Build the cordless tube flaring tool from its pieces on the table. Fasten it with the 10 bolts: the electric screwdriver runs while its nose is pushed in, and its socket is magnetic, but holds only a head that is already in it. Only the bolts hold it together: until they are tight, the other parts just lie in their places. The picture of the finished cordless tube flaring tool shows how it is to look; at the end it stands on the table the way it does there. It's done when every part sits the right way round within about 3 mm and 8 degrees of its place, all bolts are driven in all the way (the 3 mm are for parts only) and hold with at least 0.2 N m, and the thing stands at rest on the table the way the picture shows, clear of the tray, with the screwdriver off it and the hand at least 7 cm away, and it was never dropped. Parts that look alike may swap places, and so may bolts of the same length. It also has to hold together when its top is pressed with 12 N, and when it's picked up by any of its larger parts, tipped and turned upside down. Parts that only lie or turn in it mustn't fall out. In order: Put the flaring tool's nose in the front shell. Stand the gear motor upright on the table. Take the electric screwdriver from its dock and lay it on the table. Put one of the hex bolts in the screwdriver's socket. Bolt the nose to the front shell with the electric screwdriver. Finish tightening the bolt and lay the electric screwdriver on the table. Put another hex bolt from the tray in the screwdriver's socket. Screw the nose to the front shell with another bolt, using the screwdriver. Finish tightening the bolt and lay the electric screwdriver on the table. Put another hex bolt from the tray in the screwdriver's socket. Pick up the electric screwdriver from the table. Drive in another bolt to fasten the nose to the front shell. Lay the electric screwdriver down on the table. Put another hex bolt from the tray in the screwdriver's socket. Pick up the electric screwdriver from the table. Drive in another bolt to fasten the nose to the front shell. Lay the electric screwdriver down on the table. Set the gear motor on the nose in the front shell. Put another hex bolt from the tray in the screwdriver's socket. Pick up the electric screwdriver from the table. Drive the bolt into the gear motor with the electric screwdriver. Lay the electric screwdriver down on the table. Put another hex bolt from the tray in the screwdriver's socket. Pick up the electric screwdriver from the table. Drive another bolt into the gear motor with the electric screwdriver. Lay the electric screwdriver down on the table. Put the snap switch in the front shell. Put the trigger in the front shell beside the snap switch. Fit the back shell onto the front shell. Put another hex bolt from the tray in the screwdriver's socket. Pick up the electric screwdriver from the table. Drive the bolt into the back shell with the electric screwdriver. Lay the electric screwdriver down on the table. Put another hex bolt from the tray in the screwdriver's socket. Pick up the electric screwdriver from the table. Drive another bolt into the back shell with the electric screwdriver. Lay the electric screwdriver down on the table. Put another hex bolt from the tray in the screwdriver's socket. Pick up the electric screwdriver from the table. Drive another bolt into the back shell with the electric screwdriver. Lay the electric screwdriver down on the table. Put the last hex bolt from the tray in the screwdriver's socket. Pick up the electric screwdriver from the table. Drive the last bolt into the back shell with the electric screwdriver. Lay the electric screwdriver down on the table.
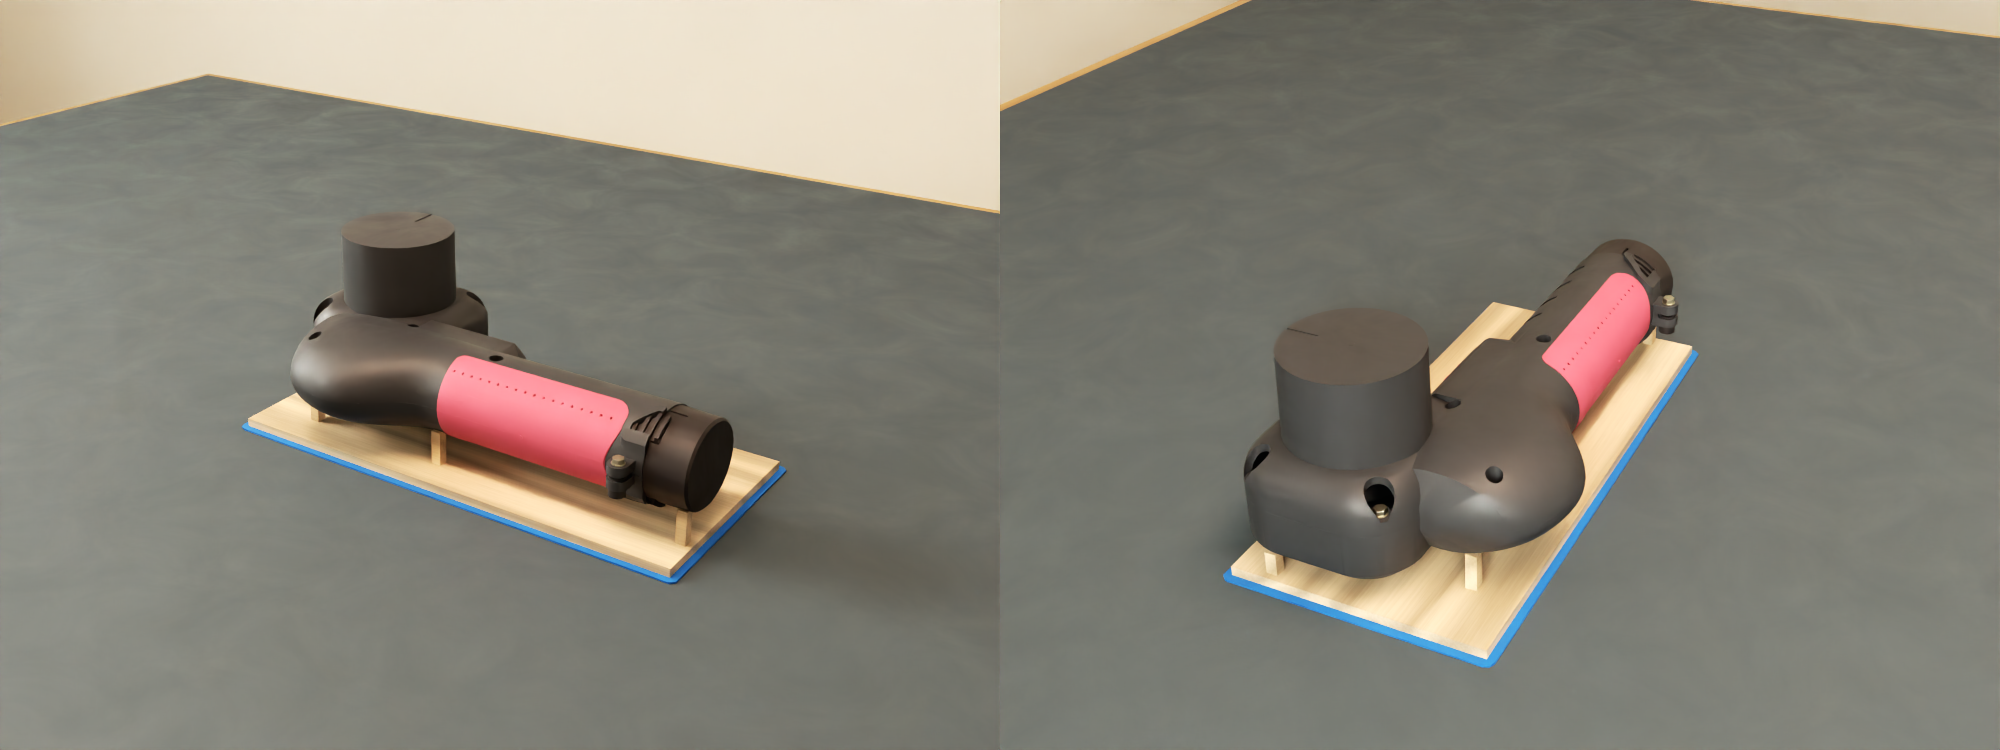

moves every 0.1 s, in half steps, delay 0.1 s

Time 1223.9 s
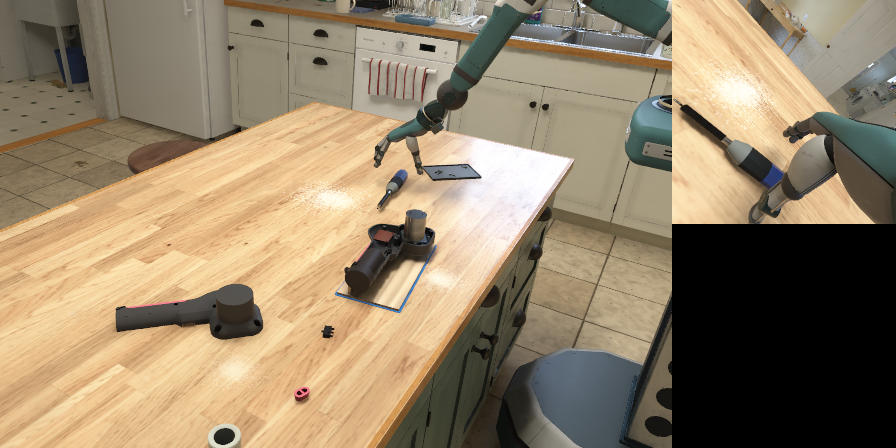C528 R549645609500600500408500539096t515487623i524606624m506606625e622519582

hold
hold
hold
hold
hold
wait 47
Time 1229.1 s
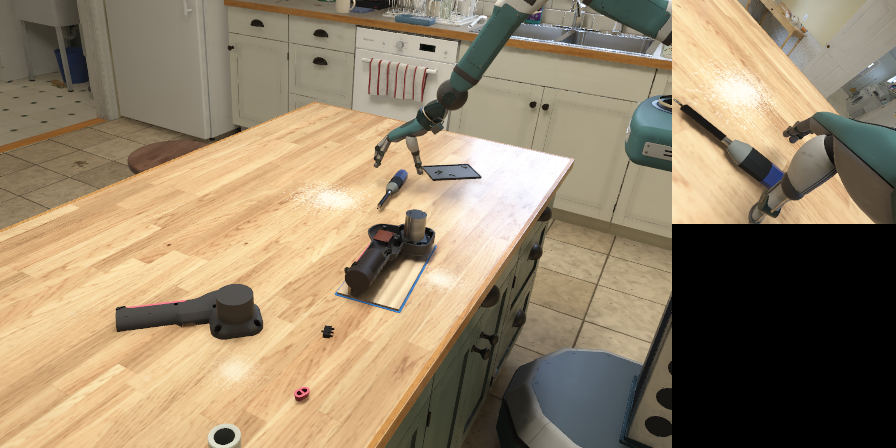C528 R549645609500600500408500539096t515487623i524606624m506606625e622519582

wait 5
Rt500505501i500494501m500495500
R496508496500498500500t500512501i500485501m500488500
R495518491t500514501i500486501m500488500
R495532488500496500500t500513500i500489500m500488500
R497540486502496500500t500512500i500491500m500488500
R499538490t500506500i500496500m500490500
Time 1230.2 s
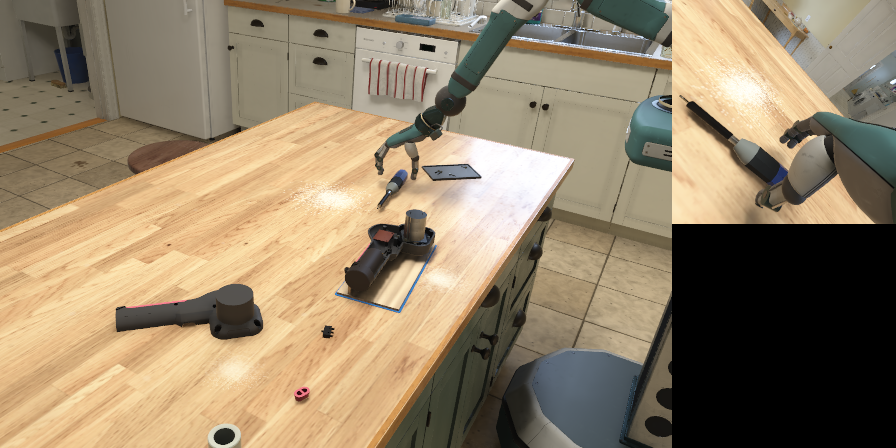C528 R548651606500600500407500536068t515505624i524588626m506590625e620524582

R498528496t500505500i500496500m500495500
R500520500500500500500t500504500i500499500m500499500
R500510502t500510500i500496500m500497500
R500506502t500516499i500492500m500493499
Rt500498500i500499500m500499500
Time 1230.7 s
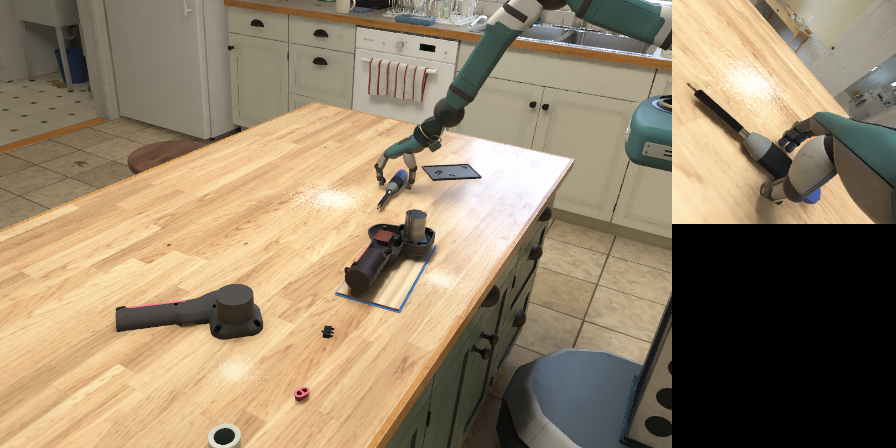C528 R548656606500600501407500536054t515514624i524583626m506583625e618528582

Ri500502500
Rt500502501i500495500m500496501
Rt500504500i500495500m500495500
Rm500495500
Rt500505500i500494500m500494500
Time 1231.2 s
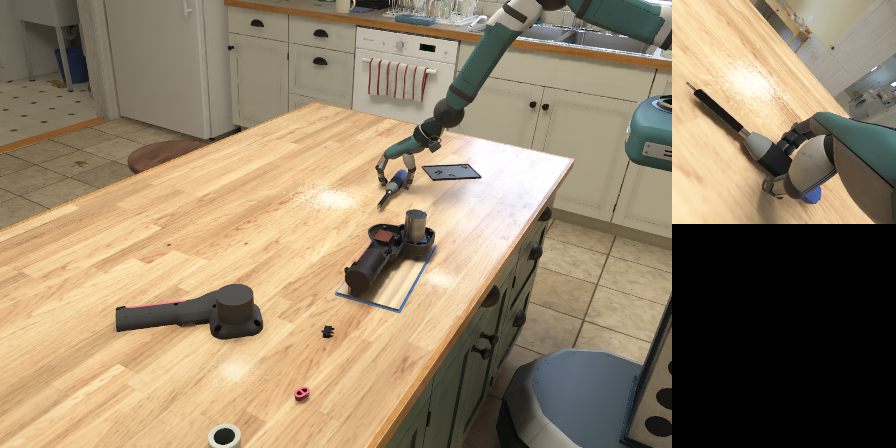C528 R548656606500600501407500536044t515518625i524577626m506578626e618528582

hold
Ri500494500m500495500
Rt500504500i500494500m500494500
Rt500505500i500494500m500494500
Rt499505500i500496500m500494500
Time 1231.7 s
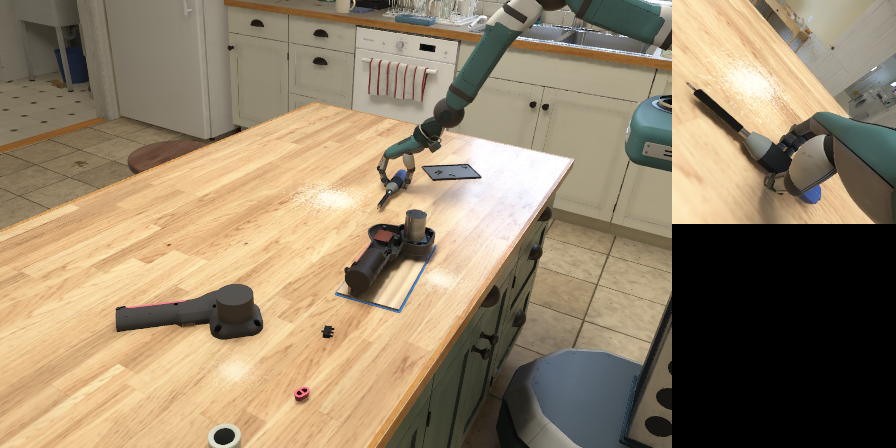C528 R548656606500600501407500536030t516524625i524569626m506569626e618528582

Rt500501499m500499499
Rt500511497i499493498m500494498
Rt502523493i498487496m500489495
Rt503531489i498483495m499485494
Ri498483495m499485494
Rt503530489m499485494
Ri498483494
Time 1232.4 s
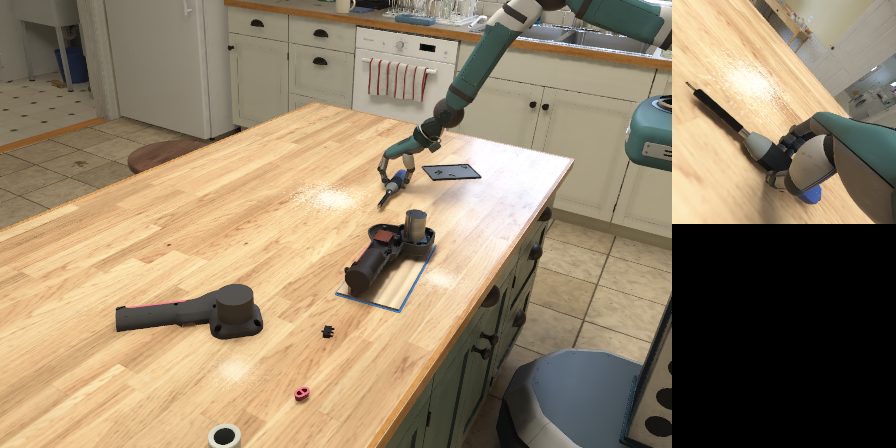C528 R548656606500600501407500536026t515526624i524567626m506568625e618528582

hold
hold
hold
hold
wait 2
R502494498
